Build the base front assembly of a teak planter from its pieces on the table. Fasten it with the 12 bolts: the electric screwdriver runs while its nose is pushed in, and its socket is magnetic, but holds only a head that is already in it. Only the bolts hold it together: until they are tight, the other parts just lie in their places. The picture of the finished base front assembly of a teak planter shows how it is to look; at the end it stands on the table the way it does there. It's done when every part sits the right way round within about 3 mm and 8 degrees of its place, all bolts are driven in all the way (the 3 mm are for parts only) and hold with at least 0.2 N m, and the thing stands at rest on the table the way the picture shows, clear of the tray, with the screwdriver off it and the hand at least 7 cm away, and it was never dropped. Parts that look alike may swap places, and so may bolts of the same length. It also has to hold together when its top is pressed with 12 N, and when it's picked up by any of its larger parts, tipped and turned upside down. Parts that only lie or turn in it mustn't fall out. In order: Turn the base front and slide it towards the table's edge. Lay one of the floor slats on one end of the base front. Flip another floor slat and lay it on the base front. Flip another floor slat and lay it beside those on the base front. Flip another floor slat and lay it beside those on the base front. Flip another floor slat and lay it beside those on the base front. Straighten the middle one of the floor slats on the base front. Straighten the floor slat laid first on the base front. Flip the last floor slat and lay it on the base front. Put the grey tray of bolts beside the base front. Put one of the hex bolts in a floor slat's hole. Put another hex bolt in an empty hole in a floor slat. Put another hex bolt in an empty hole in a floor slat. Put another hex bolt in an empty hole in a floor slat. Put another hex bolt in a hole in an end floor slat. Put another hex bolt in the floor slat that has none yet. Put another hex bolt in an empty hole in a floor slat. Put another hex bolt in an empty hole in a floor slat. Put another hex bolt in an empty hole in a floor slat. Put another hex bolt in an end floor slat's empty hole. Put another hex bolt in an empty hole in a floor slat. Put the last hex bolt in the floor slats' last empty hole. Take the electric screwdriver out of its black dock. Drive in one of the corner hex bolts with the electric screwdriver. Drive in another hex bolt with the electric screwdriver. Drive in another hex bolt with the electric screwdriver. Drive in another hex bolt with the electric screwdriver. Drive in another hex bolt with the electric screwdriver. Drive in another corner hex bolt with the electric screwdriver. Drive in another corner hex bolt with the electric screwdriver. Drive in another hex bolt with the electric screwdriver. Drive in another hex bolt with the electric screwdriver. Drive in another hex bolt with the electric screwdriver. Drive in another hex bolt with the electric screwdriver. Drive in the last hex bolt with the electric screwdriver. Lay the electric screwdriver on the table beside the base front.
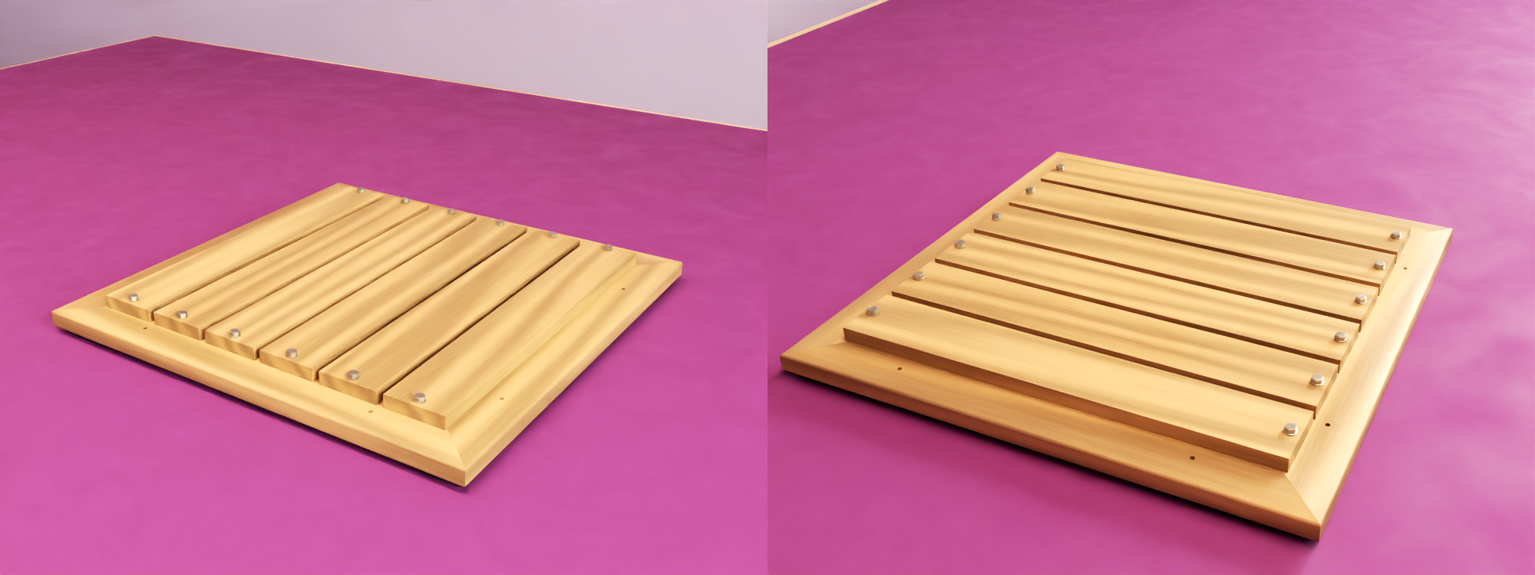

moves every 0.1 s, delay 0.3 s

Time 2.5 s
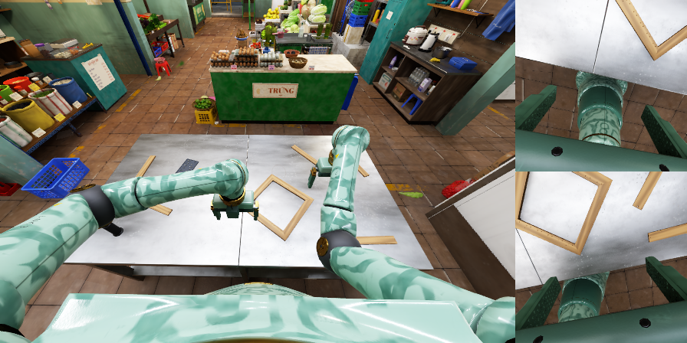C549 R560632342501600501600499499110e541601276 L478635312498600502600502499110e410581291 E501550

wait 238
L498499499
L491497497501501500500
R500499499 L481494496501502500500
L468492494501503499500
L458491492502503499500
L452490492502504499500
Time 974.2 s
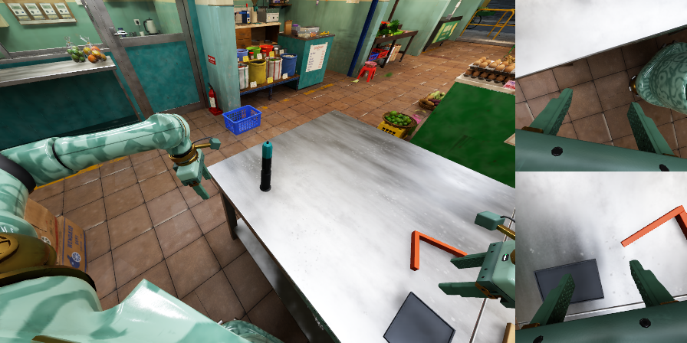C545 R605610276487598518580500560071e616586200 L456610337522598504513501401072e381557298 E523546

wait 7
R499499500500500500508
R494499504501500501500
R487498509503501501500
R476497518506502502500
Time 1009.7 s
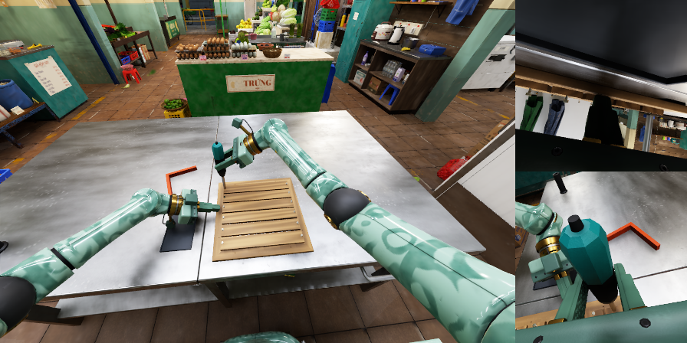C544 R460601358414550493493501600034e544580299 L461636333583551523474500596000e388589256 E494545

hold
hold
R501507500
hold
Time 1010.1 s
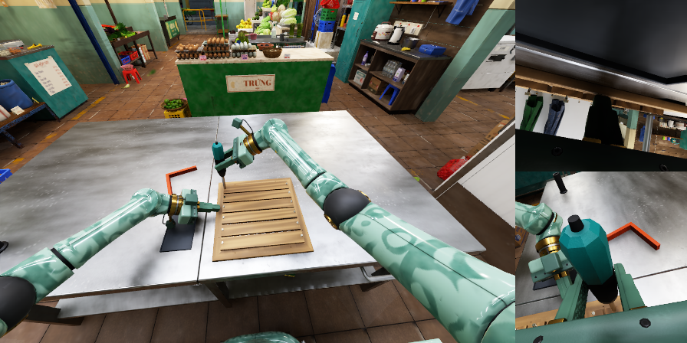C544 R460601358414550493493501600034e544580299 L461636333583551523474500596000e388589256 E494545

hold
hold
hold
R500507500
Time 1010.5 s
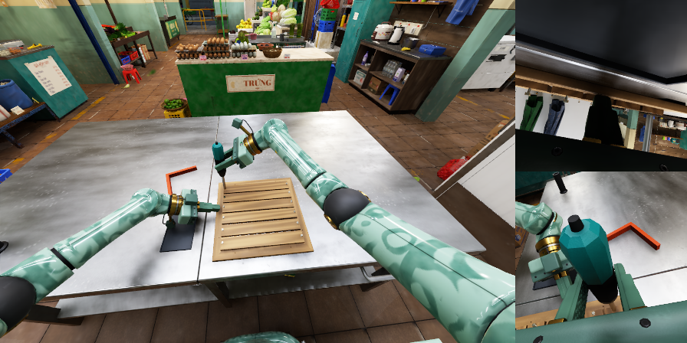C544 R460601358414550493493501600034e544580299 L461636333583551523474500596000e388589256 E494545

hold
hold
hold
hold
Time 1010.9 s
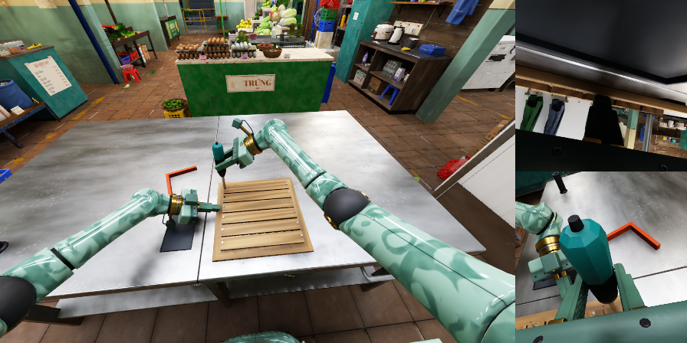C544 R460601358414551493493501600034e543580299 L461636333583551523474500596000e388589256 E494545

R501507500
hold
hold
hold
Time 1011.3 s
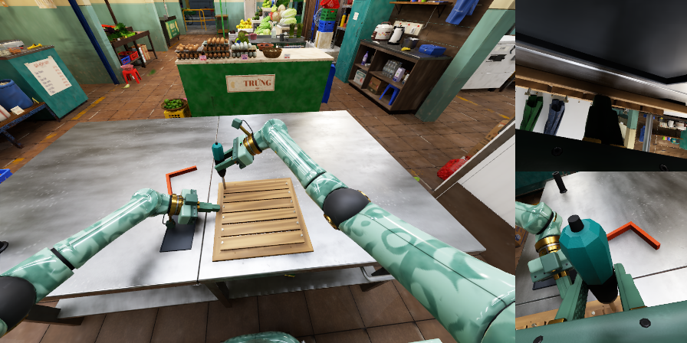C544 R460601358414551493493501600034e543580299 L461636333583551523474500596000e388589256 E494545

hold
hold
hold
hold
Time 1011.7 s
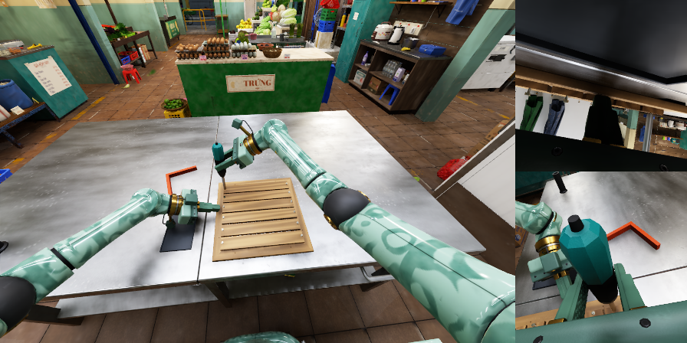C544 R460601358414551493493501600034e543580299 L461636333583551523474500596000e388589256 E494545

hold
R501507500
hold
hold
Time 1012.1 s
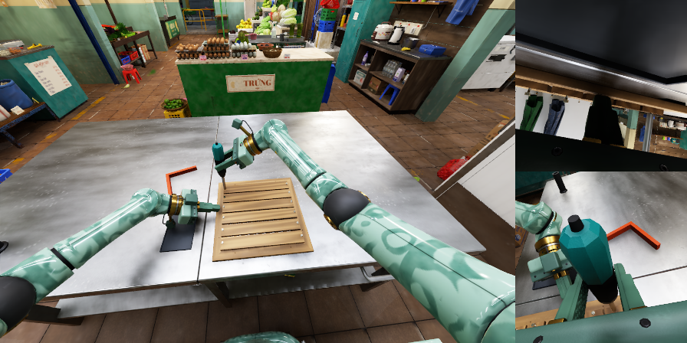C544 R460602358414551493493501600034e543580299 L461636333583551523474500596000e388589256 E494545

hold
hold
hold
hold
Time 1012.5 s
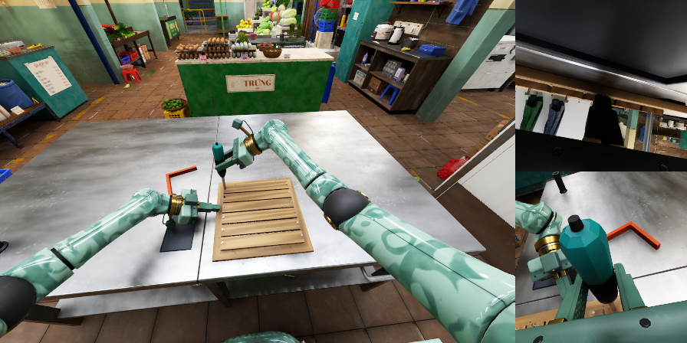C544 R460602358414551493493501600032e543580299 L461636333583551523474500596000e388589256 E494545

R500507500
hold
hold
hold
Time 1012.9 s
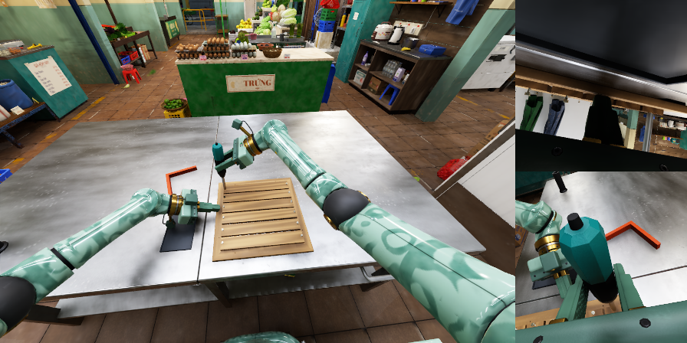C544 R460602358414551493493502600032e543580299 L461636333583551523474500596000e388589256 E494545

hold
hold
hold
hold
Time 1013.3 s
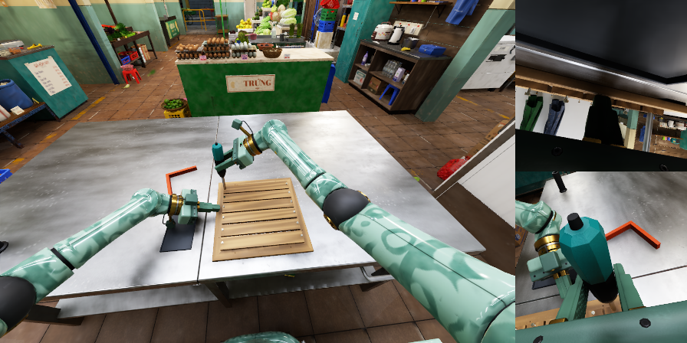C544 R460602358414551493493501600032e543580299 L461636333583551523474500596000e388589256 E494545

Re489508493
hold
hold
hold
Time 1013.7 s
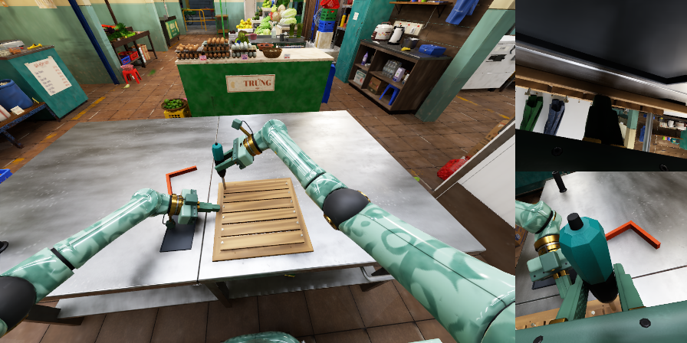C544 R460602358414551493493501600032e542581298 L461636333583551523474500596000e388589256 E494545

hold
hold
hold
hold
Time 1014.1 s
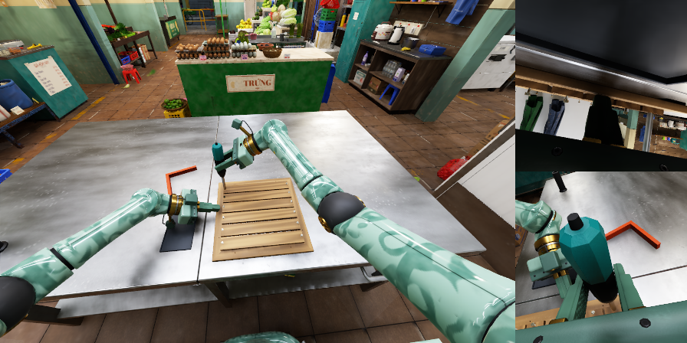C544 R460602358414551493493501600032e540581298 L461636333583551523474500596000e388589256 E494545

hold
hold
hold
hold
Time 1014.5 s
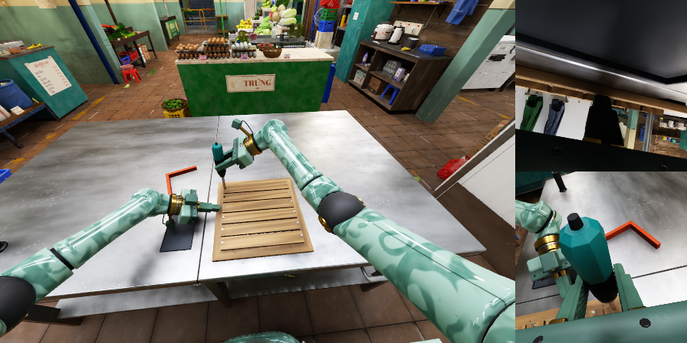C544 R460602358414551493493501600032e541581298 L461636333583551523474500596000e388589256 E494545

hold
hold
hold
hold
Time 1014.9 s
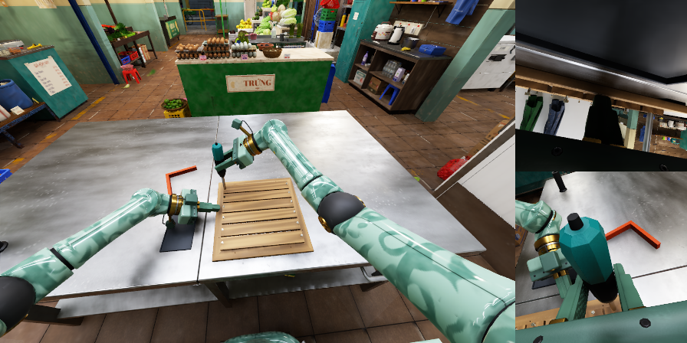C544 R460602358414551493493501600032e541581298 L461636333583551523474500596000e388589256 E494545

hold
hold
hold
hold
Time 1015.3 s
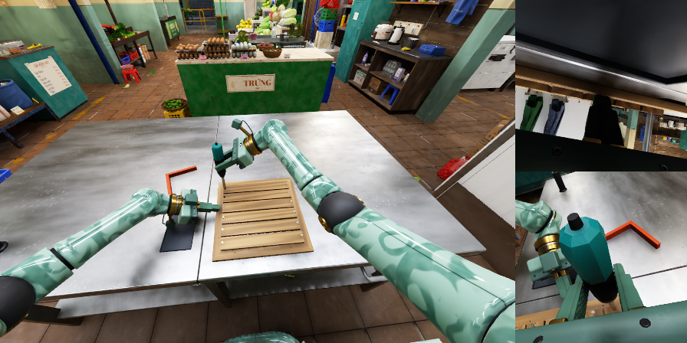C544 R460602358414551493493501600032e541581298 L461636333583551523474500596000e388589256 E494545

hold
hold
hold
hold
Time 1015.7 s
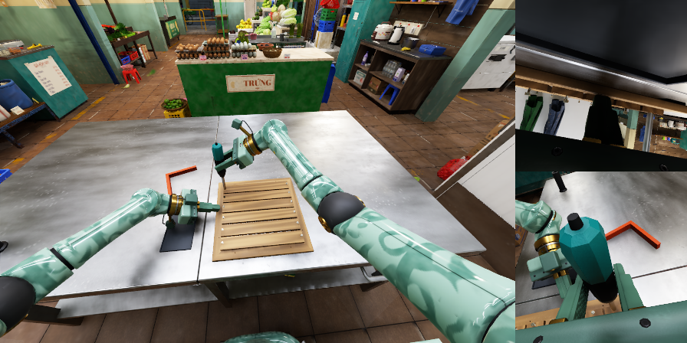C544 R460602358414551493493501600032e541581298 L461636333583551523474500596000e388589256 E494545

hold
hold
hold
hold
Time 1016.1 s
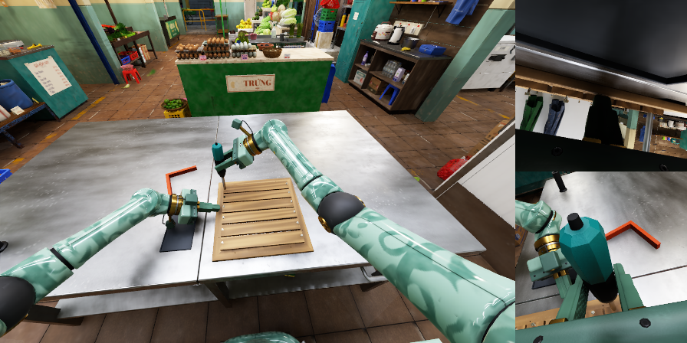C544 R460602358414551493493501600032e541581298 L461636333583551523474500596000e388589256 E494545

hold
hold
hold
hold
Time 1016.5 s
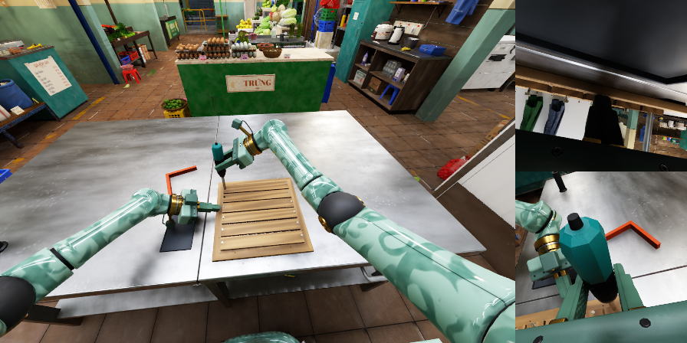C544 R460602358414551493493501600032e541581298 L461636333583551523474500596000e388589256 E494545

hold
hold
hold
hold
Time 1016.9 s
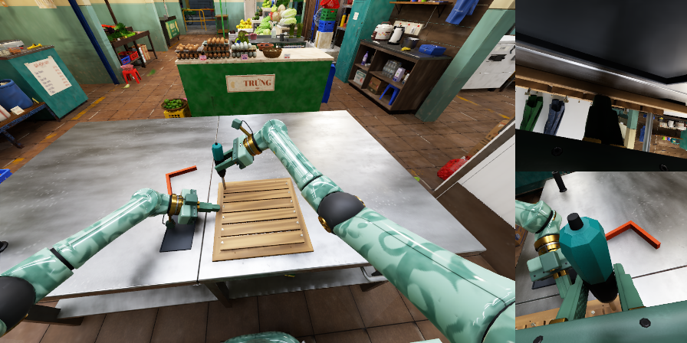C544 R460602358414551493493501600032e541581298 L461636333583551523474500596000e388589256 E494545

hold
hold
hold
hold
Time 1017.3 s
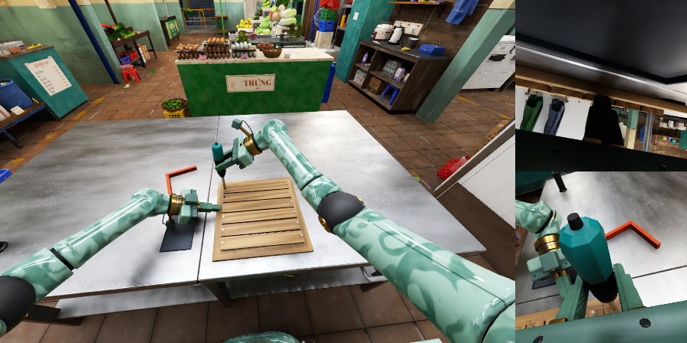C544 R460602358414551493493501600032e541581298 L461636333583551523474500596000e388589256 E494545

R501505500
R501501501
R501495501
R500488500
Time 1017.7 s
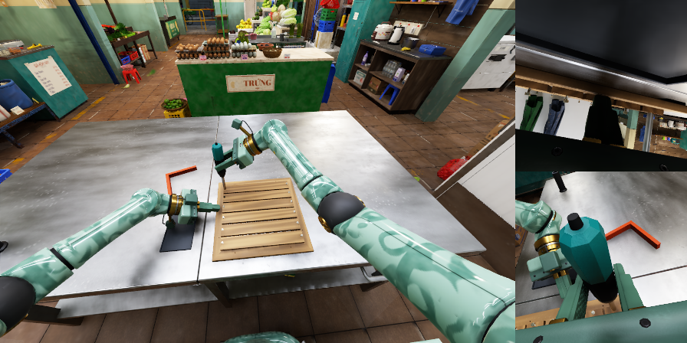C544 R460602358414551493493501600032e541581298 L461636333583551523474500596000e388589256 E494545

R500485498
R501484494
R501492488
R501497482
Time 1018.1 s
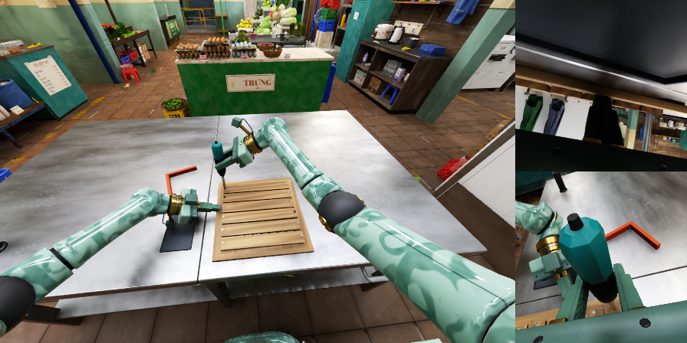C544 R460598358415552494493501600032e541581298 L461636333583551523474500596000e388589256 E494545

R501500479500500500500
R502500480
R501500486
hold
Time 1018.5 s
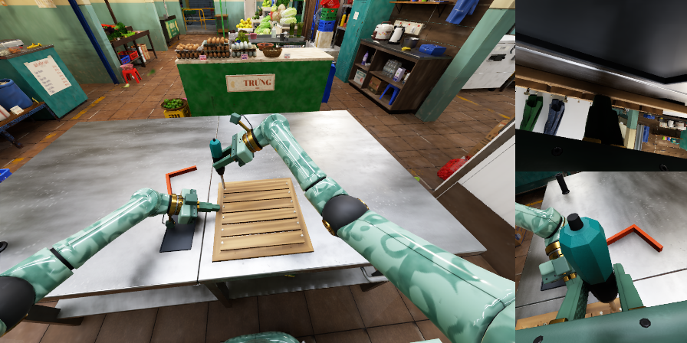C544 R461596352415552494494501600032e545586295 L461636333583551523474500596000e388589256 E494545

hold
hold
hold
hold
